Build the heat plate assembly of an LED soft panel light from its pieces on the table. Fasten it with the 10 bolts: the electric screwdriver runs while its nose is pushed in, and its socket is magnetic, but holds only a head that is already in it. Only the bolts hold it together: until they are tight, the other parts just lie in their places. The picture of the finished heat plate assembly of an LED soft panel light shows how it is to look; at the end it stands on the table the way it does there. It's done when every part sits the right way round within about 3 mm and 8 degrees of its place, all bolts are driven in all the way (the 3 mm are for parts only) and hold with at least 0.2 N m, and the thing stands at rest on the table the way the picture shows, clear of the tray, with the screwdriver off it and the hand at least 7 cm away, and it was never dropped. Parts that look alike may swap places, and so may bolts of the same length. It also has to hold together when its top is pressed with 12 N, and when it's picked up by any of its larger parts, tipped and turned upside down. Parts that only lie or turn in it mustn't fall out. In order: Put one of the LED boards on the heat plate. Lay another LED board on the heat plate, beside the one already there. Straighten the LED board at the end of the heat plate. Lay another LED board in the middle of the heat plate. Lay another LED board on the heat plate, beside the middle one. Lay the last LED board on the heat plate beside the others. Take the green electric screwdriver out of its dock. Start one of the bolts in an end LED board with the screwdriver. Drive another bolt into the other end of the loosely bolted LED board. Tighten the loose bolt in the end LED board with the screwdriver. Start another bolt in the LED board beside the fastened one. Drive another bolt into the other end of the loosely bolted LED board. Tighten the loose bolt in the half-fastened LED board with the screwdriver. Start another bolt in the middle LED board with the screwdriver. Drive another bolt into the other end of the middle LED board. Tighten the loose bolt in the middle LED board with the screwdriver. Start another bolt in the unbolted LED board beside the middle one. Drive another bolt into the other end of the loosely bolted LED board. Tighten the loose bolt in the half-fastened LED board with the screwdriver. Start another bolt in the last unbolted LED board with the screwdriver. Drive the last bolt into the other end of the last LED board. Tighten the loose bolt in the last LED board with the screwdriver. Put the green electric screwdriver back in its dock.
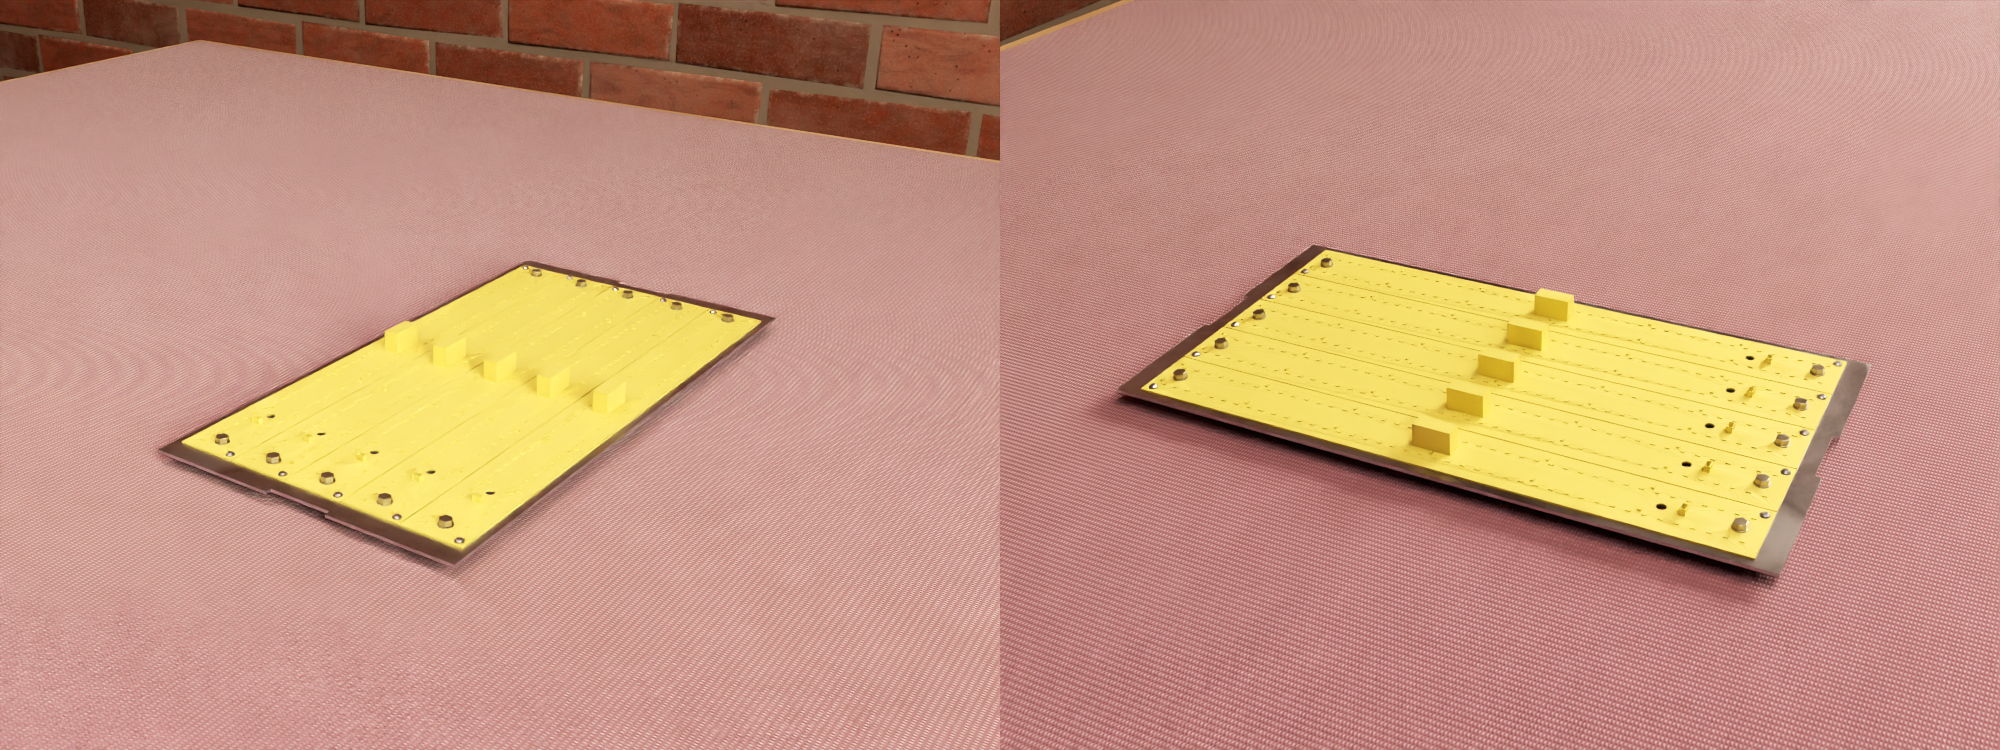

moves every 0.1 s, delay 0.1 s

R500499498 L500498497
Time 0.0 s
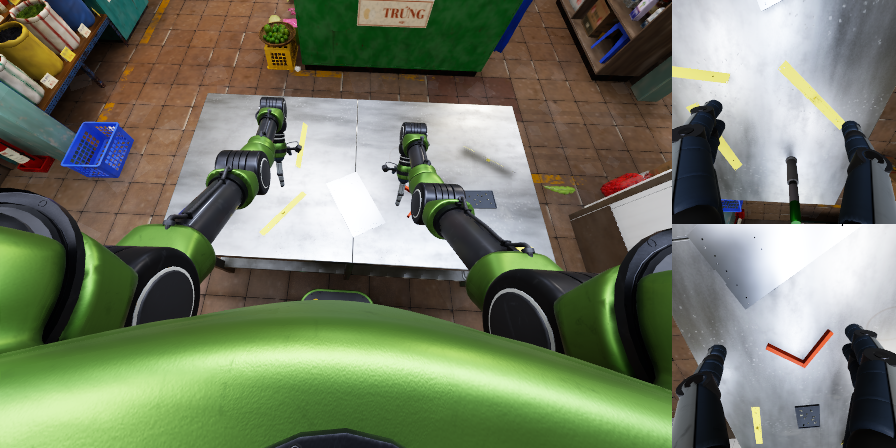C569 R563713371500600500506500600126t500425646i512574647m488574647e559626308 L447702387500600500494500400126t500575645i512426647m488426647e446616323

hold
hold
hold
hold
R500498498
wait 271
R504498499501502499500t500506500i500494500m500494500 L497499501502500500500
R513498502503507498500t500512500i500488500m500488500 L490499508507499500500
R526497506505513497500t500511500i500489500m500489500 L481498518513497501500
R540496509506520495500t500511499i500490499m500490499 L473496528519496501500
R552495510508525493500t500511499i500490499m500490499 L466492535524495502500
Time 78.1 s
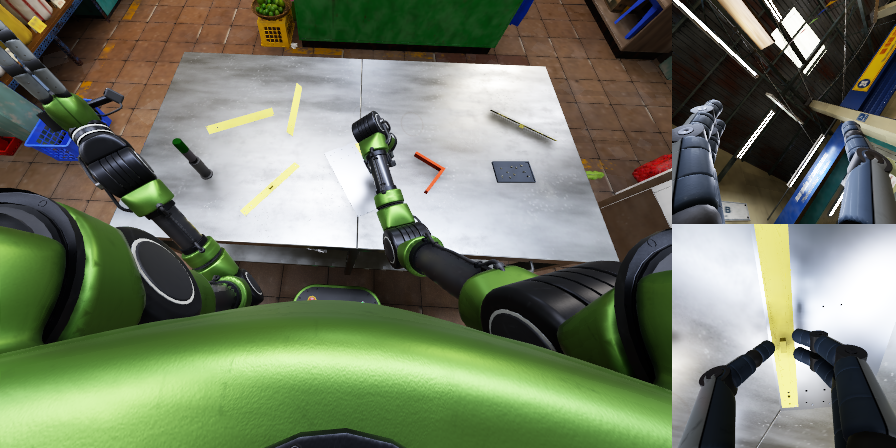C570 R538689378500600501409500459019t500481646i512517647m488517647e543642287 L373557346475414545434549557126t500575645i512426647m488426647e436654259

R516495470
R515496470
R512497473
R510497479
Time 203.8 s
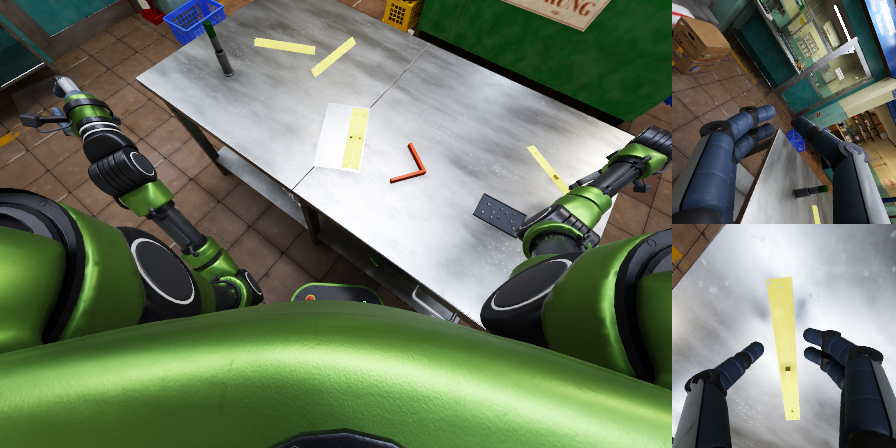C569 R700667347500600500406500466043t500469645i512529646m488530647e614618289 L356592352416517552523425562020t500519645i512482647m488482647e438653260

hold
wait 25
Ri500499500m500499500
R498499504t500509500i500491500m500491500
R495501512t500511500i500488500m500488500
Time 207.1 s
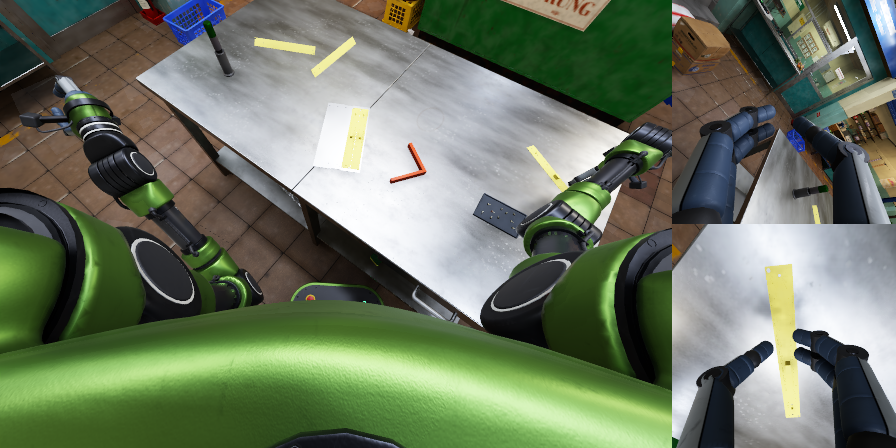C569 R698667352500600500406500466021t500480645i512518646m488518646e614616292 L356592352416517552523425562020t500519645i512482647m488482647e438653260

R488504528t500529485i500477490m500477490
R488507527t500520489i500483492m500483492
R492510520t500509497i500490497m500490497
R494514511t500484509i500512506m500511506
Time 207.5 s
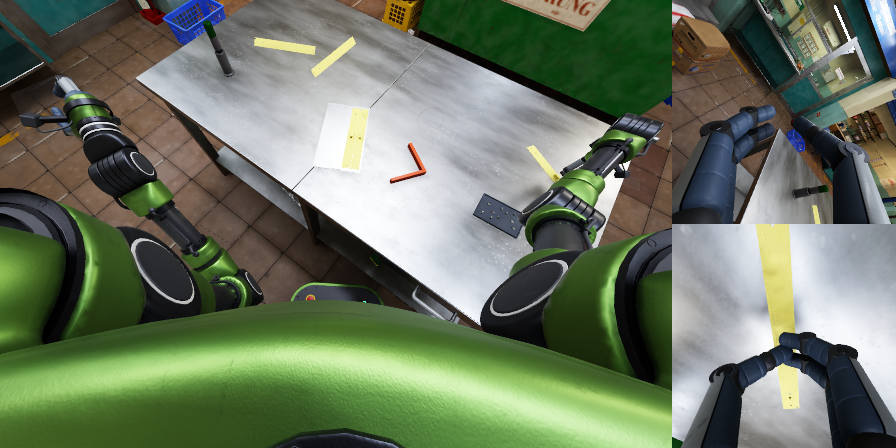C569 R694669362500600500406500466000t500501636i512503641m488503641e614611297 L356592352416517552523425562020t500519645i512482647m488482647e438653260

R498512503
Rt500486507i500510504m500510504
hold
hold
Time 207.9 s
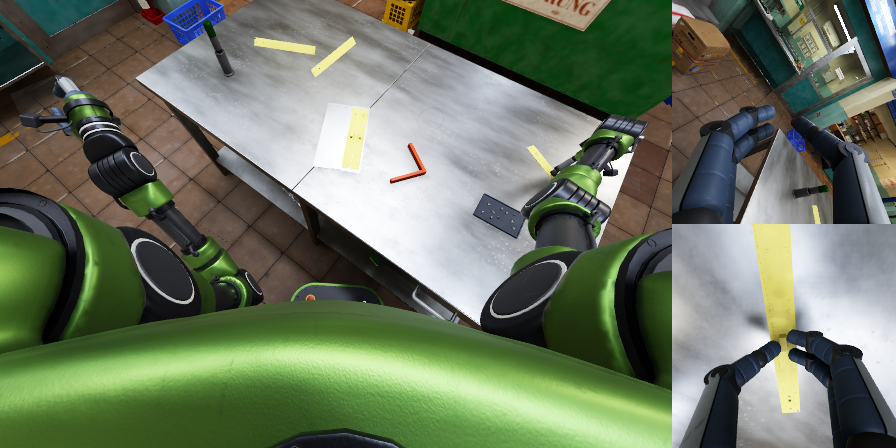C569 R693674365500600500406500466009t500486645i512513646m488513646e614609299 L356592352416517552523425562020t500519645i512482647m488482647e438653260

Rt500499500
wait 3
R499500499
R499501499
R499502500
R500502500
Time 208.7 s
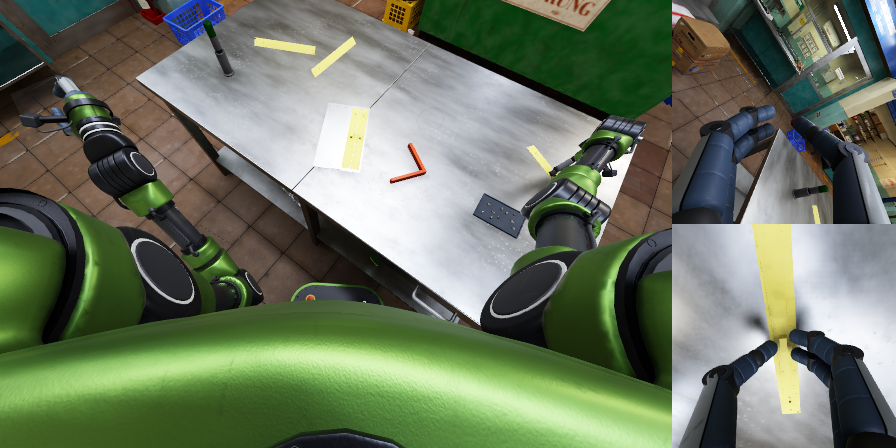C569 R693674365500600500406500466013t500484645i512514647m488514647e614609299 L356592352416517552523425562020t500519645i512482647m488482647e438653260

hold
R500501499
R499501498
R498501498
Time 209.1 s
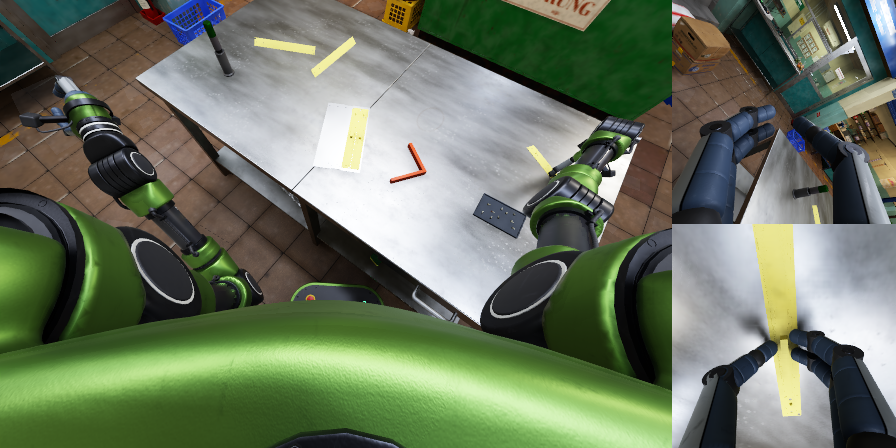C569 R693675365500600500406500466013t500484645i512514647m488514647e614608300 L356592352416517552523425562020t500519645i512482647m488482647e438653260

R498498499
R499498499
Ri500501500m500501500
hold
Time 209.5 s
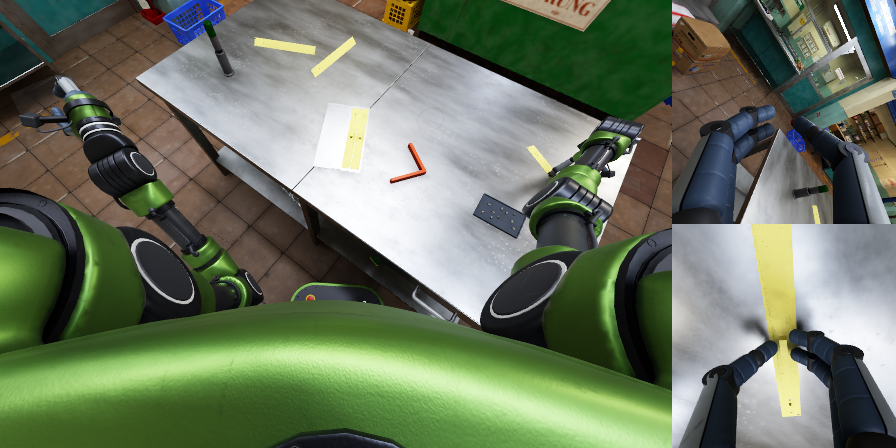C569 R693675365500600500406500466013t500484645i512514647m488514647e614608300 L357592352416517552523425562020t500519645i512482647m488482647e438653260

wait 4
R498498499
Rt500504500i500496500m500496500
Rt500505500i500495500m500495500
Rt500505500m500495500
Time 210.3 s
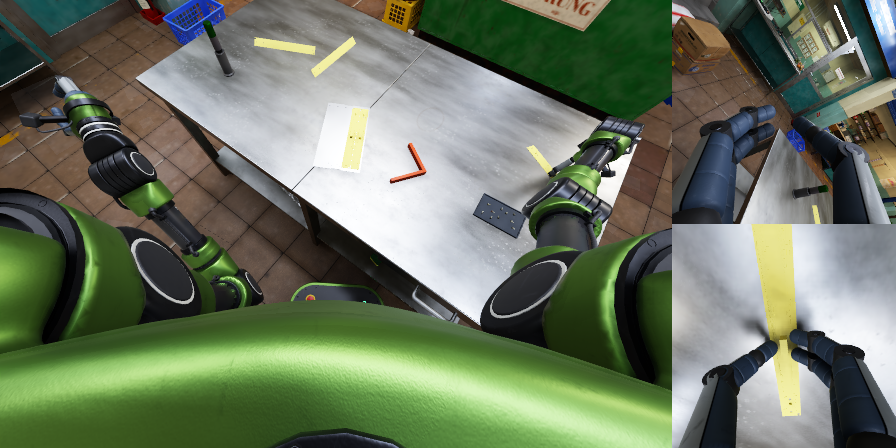C569 R693675365500600500406500466012t500485645i512514646m488514647e614608300 L356592352416517552523425562020t500519645i512482647m488482647e438653260

Rt500505500i500495500m500495500
Rt500500499i500499500m500495500
Rt500502499i500498499m500498499
Rt500503499m500499499
Ri500499499m500500499
Rt500503499
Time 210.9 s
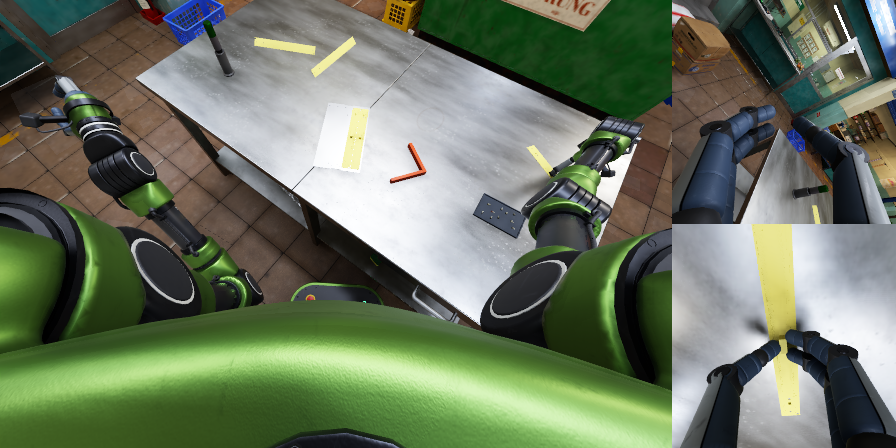C569 R693675365500600500406500466005t500489646i512511647m488510647e614609300 L357592352416517552523425562020t500519645i512482647m488482647e438653260

Rm500499499
Rm500498499
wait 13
R499498499
R498490499
R496480497
R486475488500502500500
R474476476500505500500
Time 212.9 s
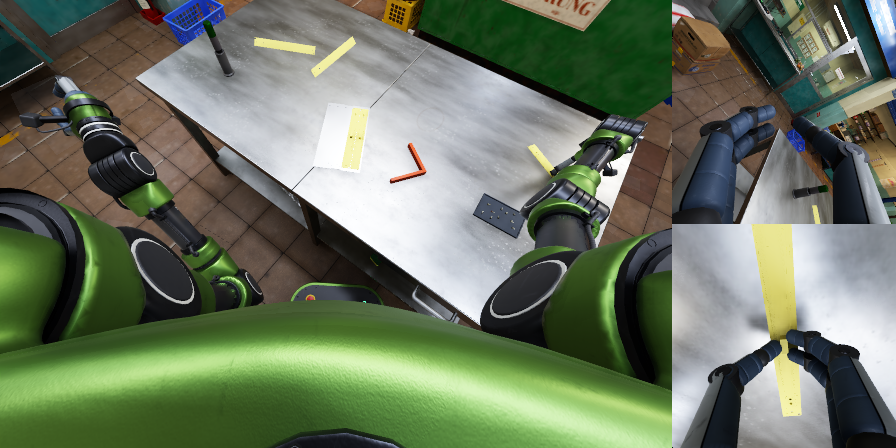C569 R693673365500600500406500466004t500489645i512511647m488510647e613610299 L356592352416517552523425562020t500519645i512482647m488482647e438653260

R462479466500508500500
R455481461500509500500
R450484459499510501500
R447488457499510501500
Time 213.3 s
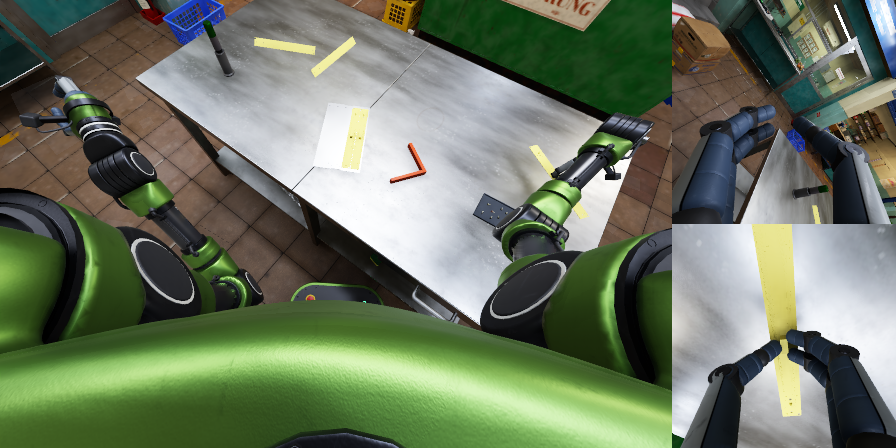C569 R683665355501600501404501473004t500489645i512511647m488510647e604625291 L356592352416517552523425562020t500519645i512482647m488482647e438653260

R447491456499510501500
R448493456499510501500
R448493456499510501500
R447494457499510501500
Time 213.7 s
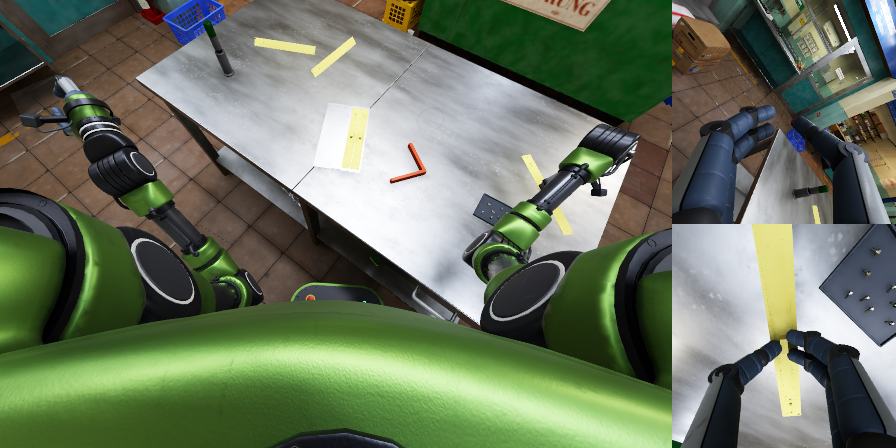C569 R665662341501600501401501484004t500489645i512511647m488510647e591639281 L356592352416517552523425562020t500519645i512482647m488482647e438653260

R446497456499510501500
R446499455499510501500
R446502455499510501500
R447504456499510501500
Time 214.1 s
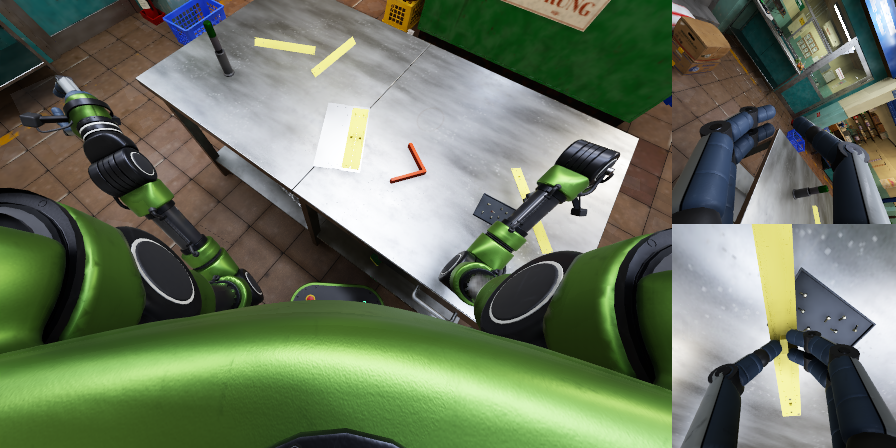C569 R648660326501600501400501496004t500489645i512511647m488510647e579647270 L356592352416517552523425562020t500519645i512482647m488482647e438653260

R449506457499510501500
R451506459499510501500
R455506462500510501500
R458506465500509500500
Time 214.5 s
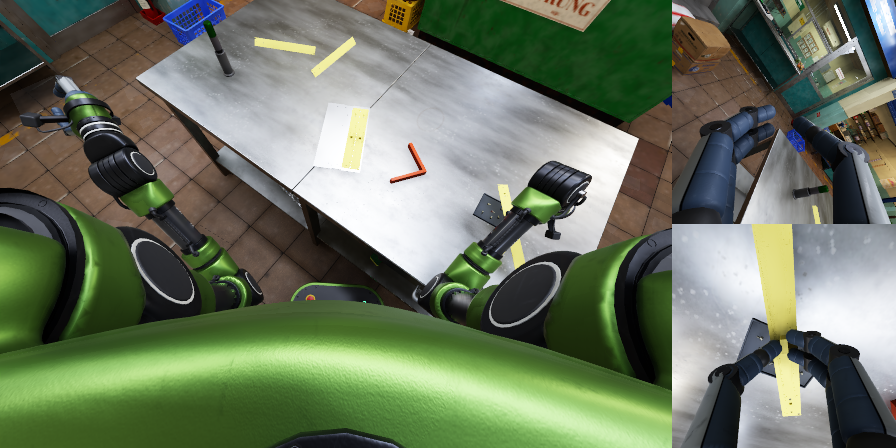C569 R630662312500600500400500507004t500489645i512511647m488510647e566652257 L357592352416517552523425562020t500519645i512482647m488482647e438653260

R464506470499507500500
R470505474499505501500
R480503482499504501500
hold
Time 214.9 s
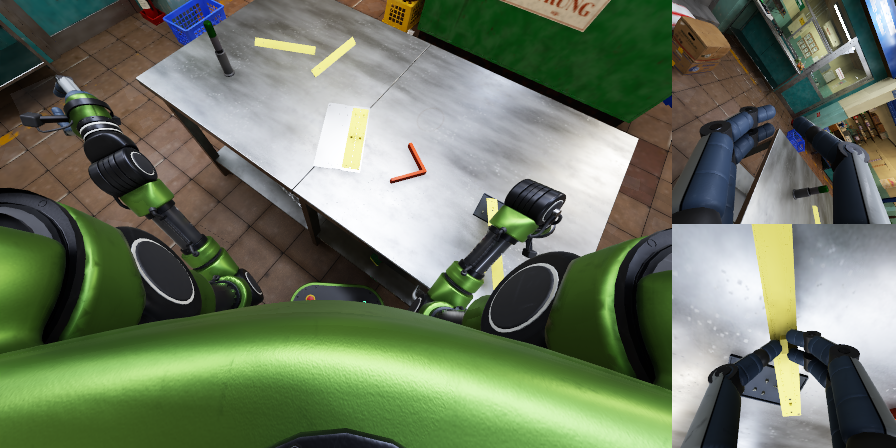C569 R617664301501600500401501516004t500489645i512511647m488510647e556653245 L357592352416517552523425562020t500519645i512482647m488482647e438653261

hold
hold
R500500499
hold
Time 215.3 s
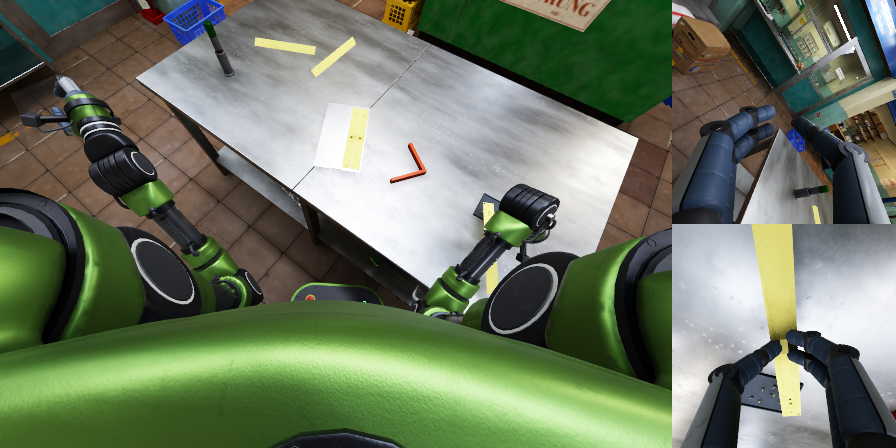C569 R615664299500600500402500518004t500489645i512511647m488510647e554653243 L357592352416517552523425562020t500519645i512482647m488482647e438653261

hold
hold
B502503500
B507508500
B512515500
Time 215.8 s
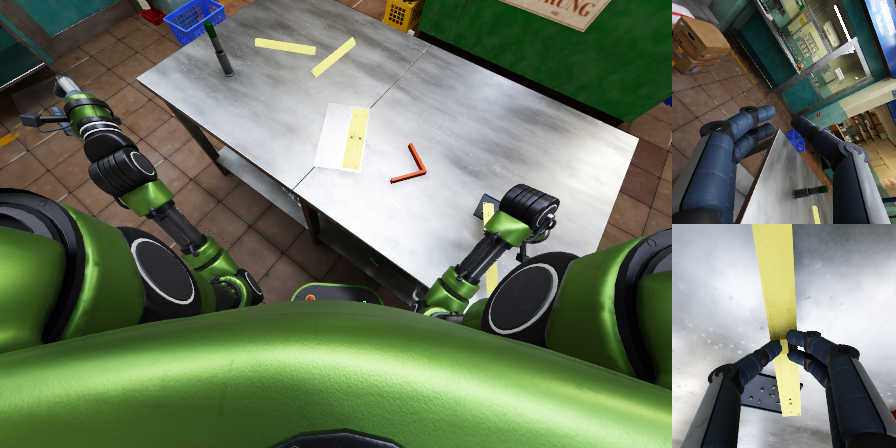C569 R614665299500600500402500518004t500489645i512511647m488510647e554653243 L356592352416517552523425562020t500519645i512482647m488482647e438653261

B516521501
B521527501
B526533501
B529538500
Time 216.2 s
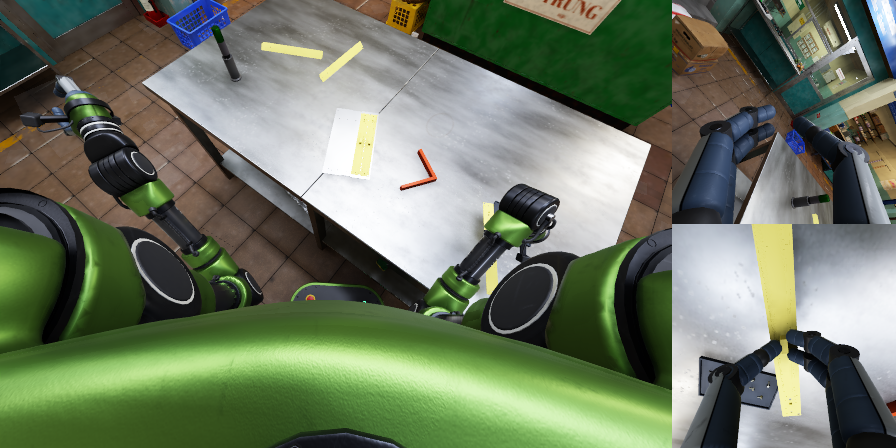C568 R613666302500600500402500519004t500489645i512511647m488510647e553655245 L355594358417517553524425562020t500519645i512482647m488482647e437655264

B532542500
B536546501
B539550501
B541553501
